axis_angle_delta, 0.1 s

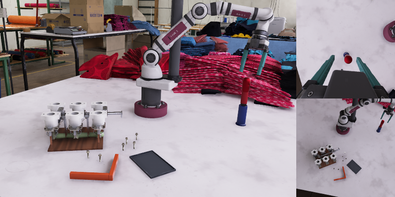R -52 451 261, 27 -11 -96, -38 -92 0, 72. Camera 1215 547 495, -87 -40 -30, -43 90 3

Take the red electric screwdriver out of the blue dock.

position: -2.3 -0.3 -1.1; rotation: 0.53 0.79 0.32 1.6
